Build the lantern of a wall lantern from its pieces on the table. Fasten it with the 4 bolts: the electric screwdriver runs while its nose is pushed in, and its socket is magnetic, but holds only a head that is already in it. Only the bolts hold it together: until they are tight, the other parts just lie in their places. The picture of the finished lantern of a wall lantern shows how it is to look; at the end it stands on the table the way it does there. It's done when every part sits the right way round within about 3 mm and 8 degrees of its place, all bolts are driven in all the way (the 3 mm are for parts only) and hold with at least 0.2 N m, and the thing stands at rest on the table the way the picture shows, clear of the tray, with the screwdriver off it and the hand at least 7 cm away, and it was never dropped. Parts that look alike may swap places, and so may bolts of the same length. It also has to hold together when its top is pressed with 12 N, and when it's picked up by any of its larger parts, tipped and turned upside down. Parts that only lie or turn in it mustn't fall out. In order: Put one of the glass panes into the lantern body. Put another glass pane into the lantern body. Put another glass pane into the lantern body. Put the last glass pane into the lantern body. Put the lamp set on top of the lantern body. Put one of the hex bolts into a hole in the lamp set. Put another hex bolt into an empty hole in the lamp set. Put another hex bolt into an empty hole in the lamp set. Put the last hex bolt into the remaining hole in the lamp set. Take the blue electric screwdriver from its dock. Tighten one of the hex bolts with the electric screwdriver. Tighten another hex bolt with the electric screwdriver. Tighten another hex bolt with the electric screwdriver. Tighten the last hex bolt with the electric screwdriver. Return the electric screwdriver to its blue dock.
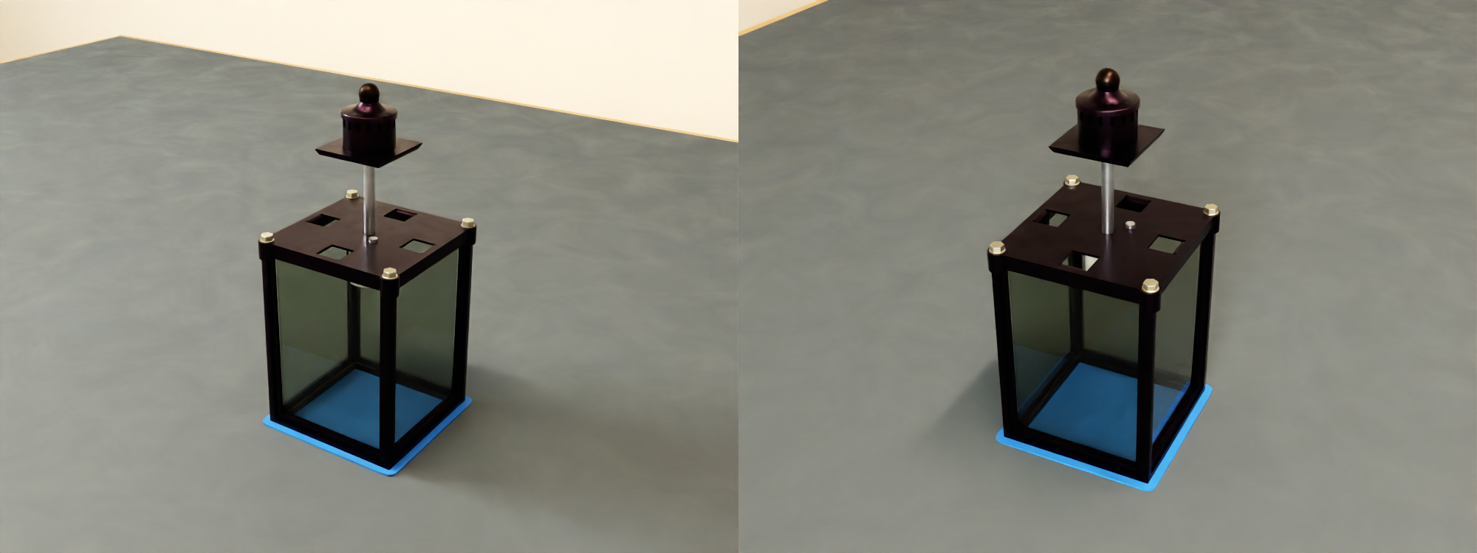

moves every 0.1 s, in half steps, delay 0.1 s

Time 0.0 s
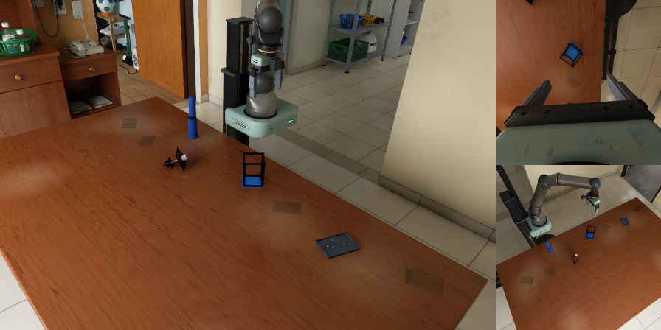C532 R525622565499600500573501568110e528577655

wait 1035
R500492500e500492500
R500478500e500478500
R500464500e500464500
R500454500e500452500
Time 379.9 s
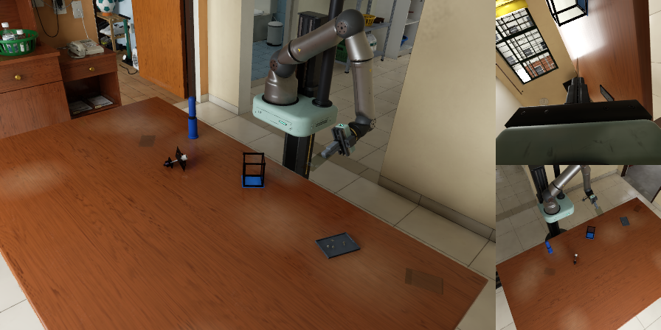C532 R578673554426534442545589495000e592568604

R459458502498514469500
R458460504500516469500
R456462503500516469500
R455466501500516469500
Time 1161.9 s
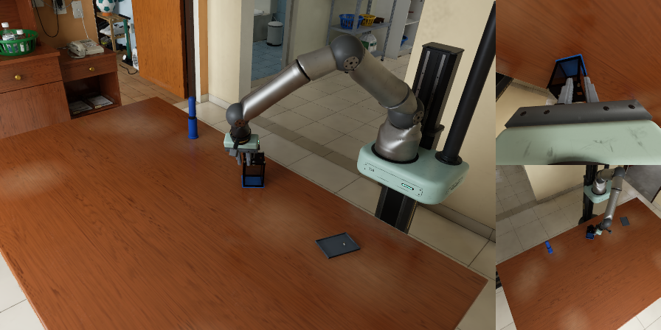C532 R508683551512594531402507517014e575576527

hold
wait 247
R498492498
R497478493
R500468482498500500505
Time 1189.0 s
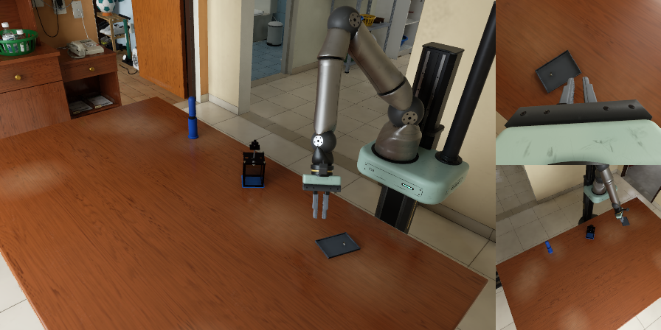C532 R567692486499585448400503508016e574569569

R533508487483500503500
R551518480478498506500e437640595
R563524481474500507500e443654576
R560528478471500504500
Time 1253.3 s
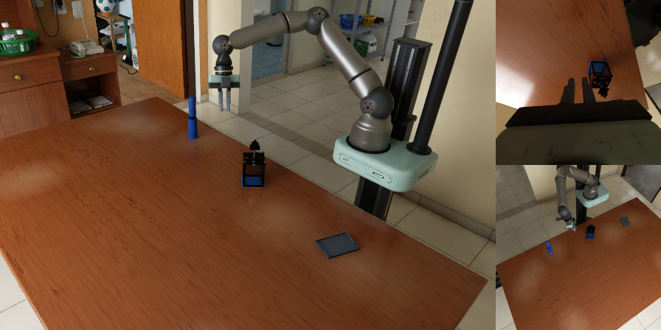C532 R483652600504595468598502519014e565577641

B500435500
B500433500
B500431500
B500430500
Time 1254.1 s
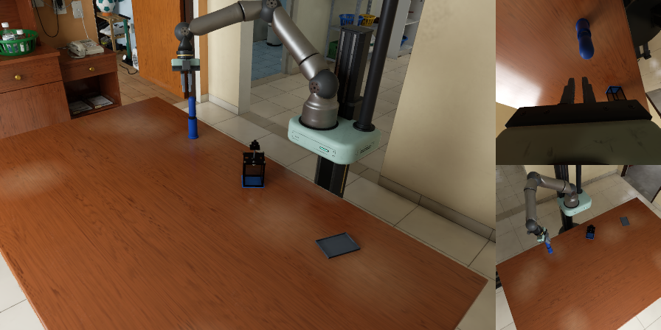C532 R445652642504595468598502519014e524577686

B500437500
B500440500
B500445500
B500450500
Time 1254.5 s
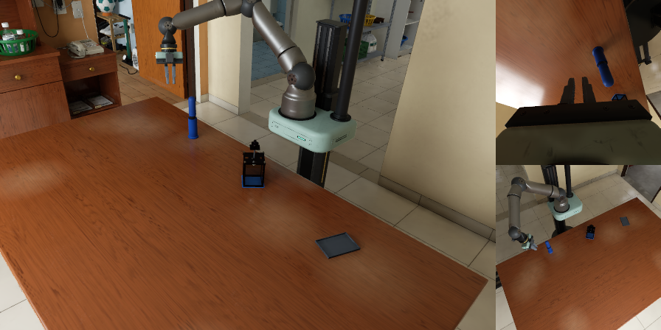C532 R424652665504595468598502519014e506577706

B500456500
B500461500
B500468500
B500475500
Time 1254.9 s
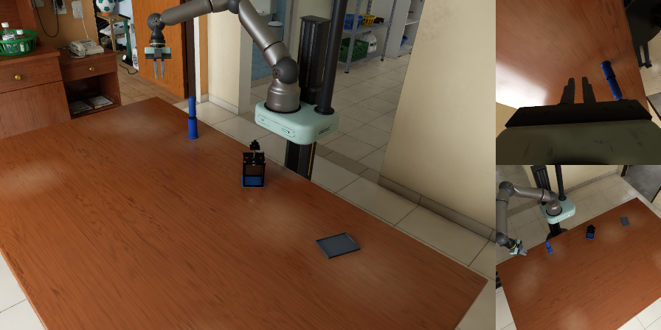C532 R412652678504595468598502519014e494577719

B500482500
B500489500
hold
hold
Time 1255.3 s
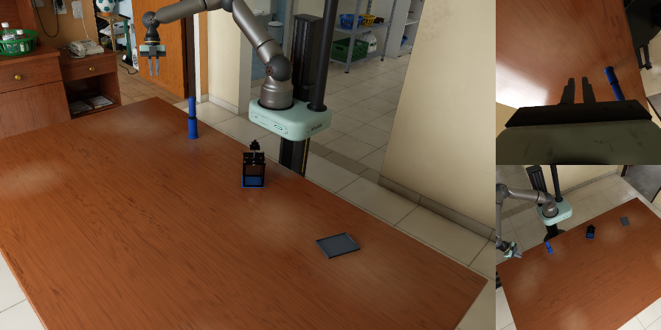C532 R408652682504595468598502519014e490577723

hold
hold
hold
hold
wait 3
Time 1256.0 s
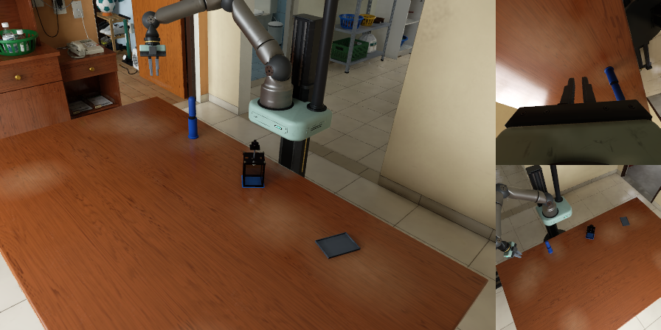C532 R408652682504595468598502519014e490577722

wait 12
R505500495502494502540
R517500485503484507540
R529500478504474509524
R536500475506470509500
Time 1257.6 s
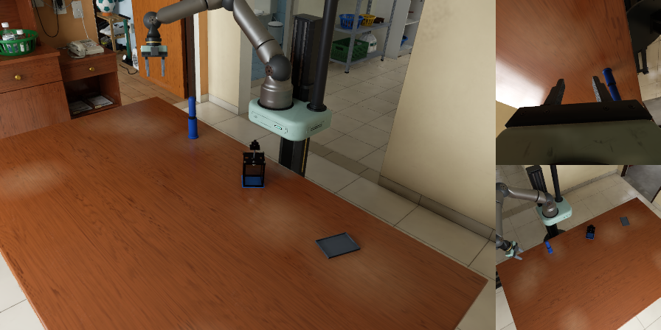C532 R412652679503595470595506530056e493575722

R538500473508468510500
R541502470508466510500
R540502467506466509500
R537500469506466509500
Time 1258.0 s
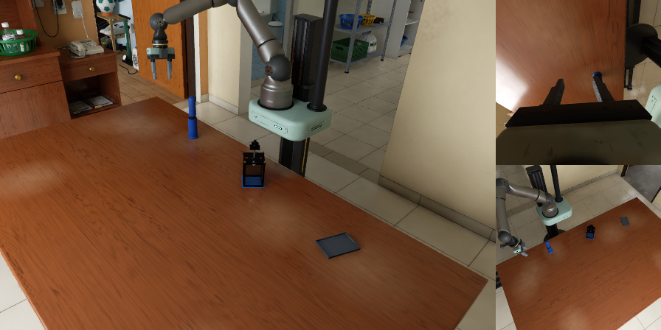C532 R422653672502597477582511556056e497570721

R537498469506466509500
R539498469507468508500
R537500471507468508500e513488495
R537500469507466508500
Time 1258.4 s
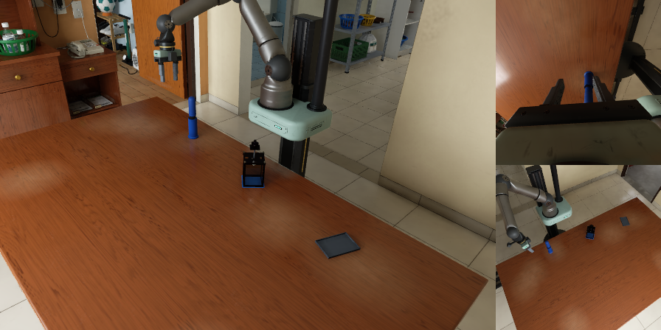C532 R429653666501598482567513574056e501566719

R537500469507466506500
R539500469507466506500
R539502469507466506500
R539500469507468506500
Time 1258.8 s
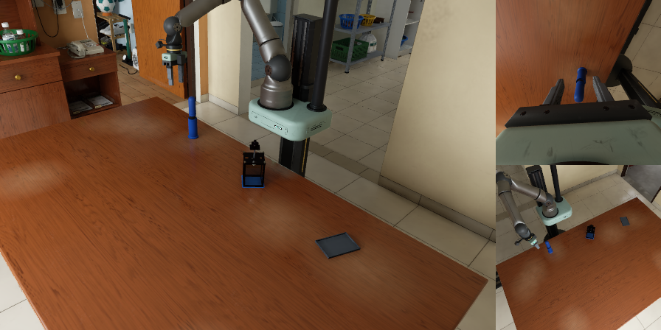C532 R439653659500599489541510591056e504563717

R537498469507466504500
R537500469507466504500
R537502469507466504500
R537500469508466502500
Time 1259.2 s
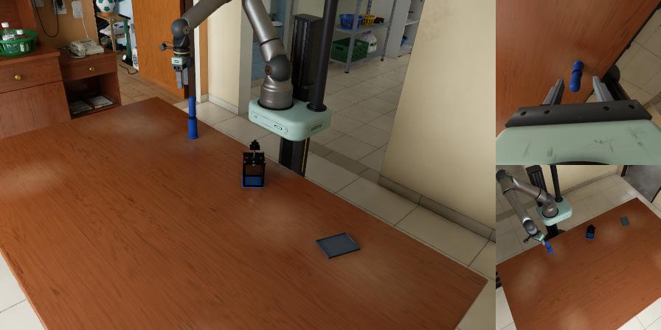C532 R447653652499600495516505599056e505561714

R534500472508468502500
R530500476506472501500
R522500482504478501500
R508500491
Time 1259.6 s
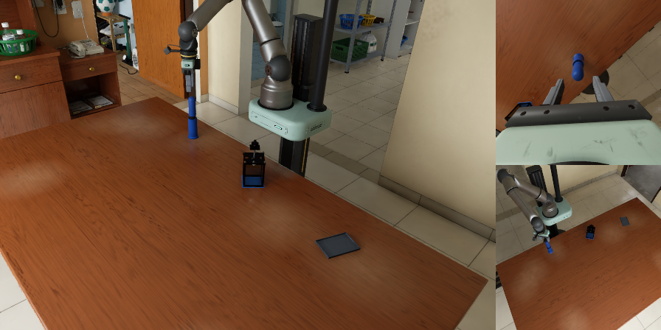C532 R453653648499600499498501600056e505559711

hold
R500500500
hold
hold
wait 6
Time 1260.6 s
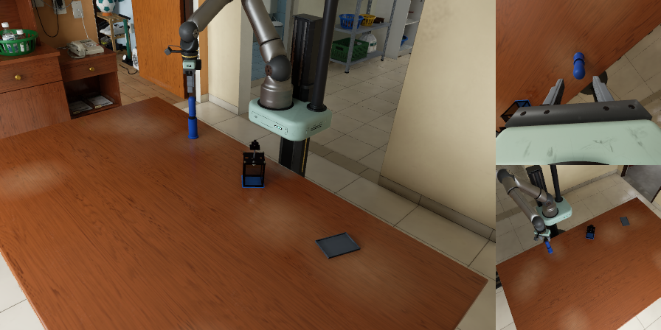C532 R453653647499600499497501600056e505559711

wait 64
R502512500
R504528503500500500490e485510503
R504546503
R502560502
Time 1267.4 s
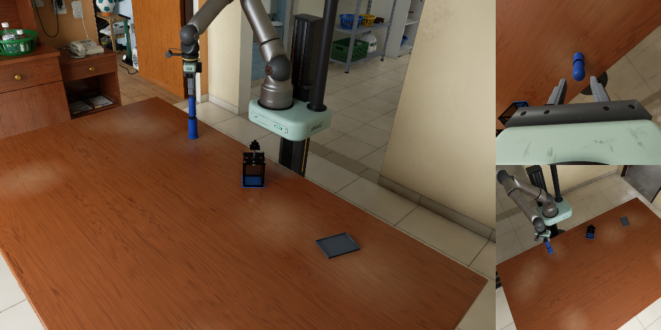C532 R453661648499600499497501600046e502561712

R502566500
R500566500
R500556500
R500544500
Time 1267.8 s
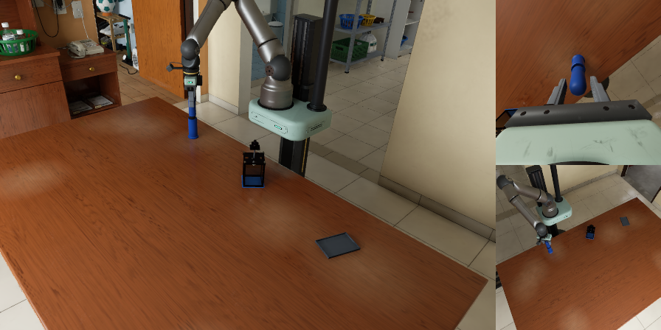C532 R453673648499600499497501600046e494565710

R500534500
R500528500
R502518498
hold
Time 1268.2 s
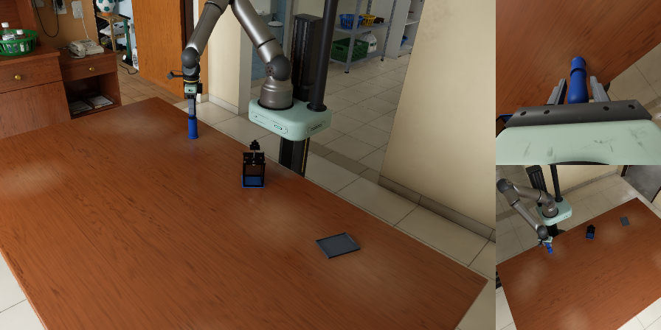C532 R454679648499600499497501600046e491567709

hold
R500500500500500500460
R500500500500500500460
R500500500500500500490
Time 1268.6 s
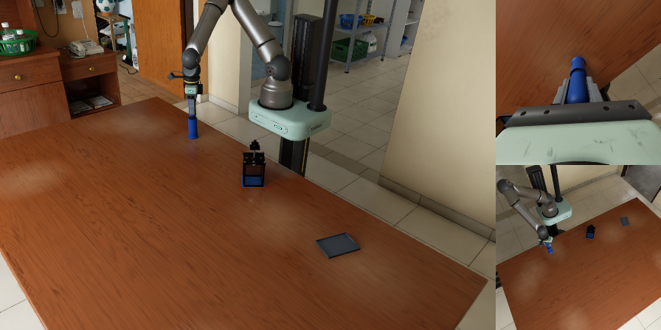C532 R454679648499600499497501600031e491567709

R500500500500500500490
R500500500500500500490
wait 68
R500498500
R498486500
R498468500
R500456500
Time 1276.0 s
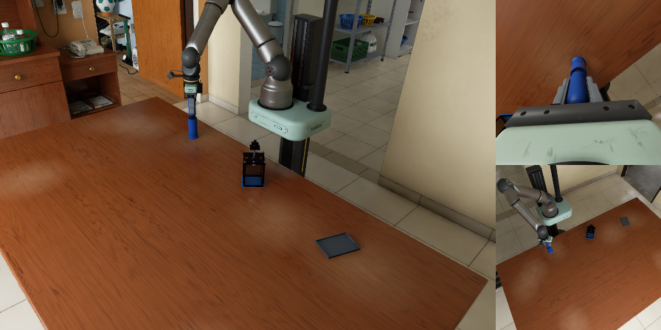C532 R453676648499600499497501600031e493566709

R500450500e527486510
R500436502
R500424502
R500418500
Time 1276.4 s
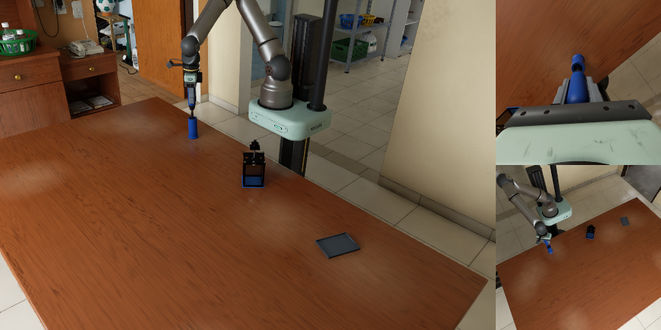C532 R454660648499600499497501600031e501561711

R501420494
R518438473
R540458447
R554474430
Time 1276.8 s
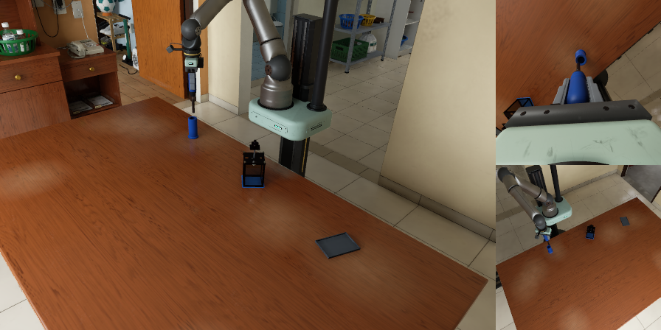C532 R458648642499600499497501600031e508556709

R559482424
R557488422
R555488424
R557488424
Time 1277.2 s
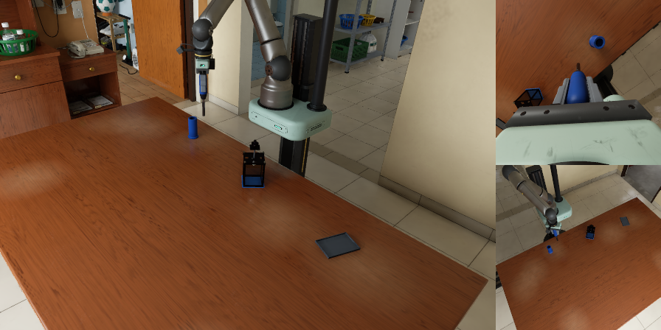C532 R471645625499600499497501600031e508552698

R559490422
R560492421
R558490420e510484435
R557490422
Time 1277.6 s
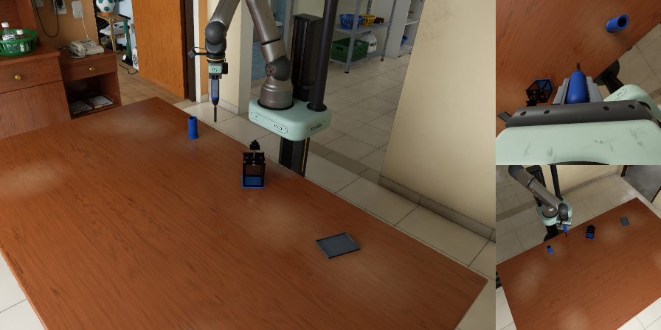C532 R484643607499600499497501600031e509548685

R557492422
R555494422
R555494422
R557492424
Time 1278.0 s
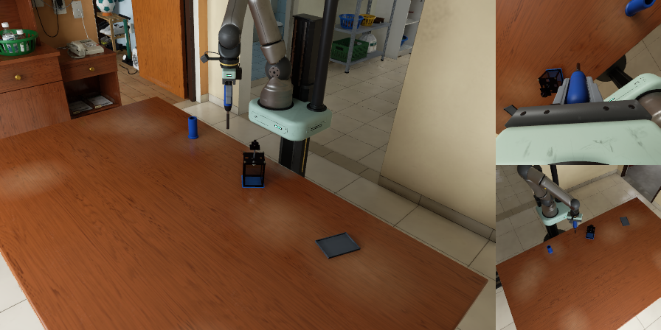C532 R496642590499600499497501600031e510546670

R559494424
R556496426
R551498433
R537516452
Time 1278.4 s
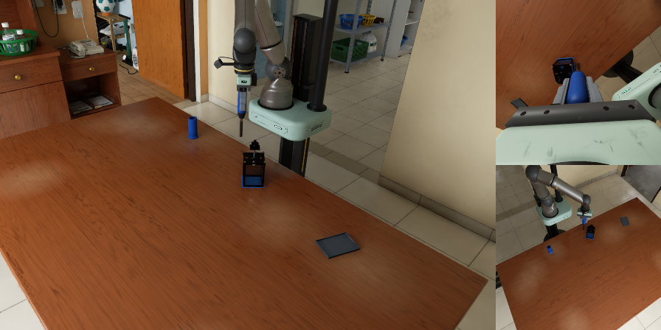C532 R510642572499600499497501600031e507549657

R522536472
R509540488
R505536497
R502522500
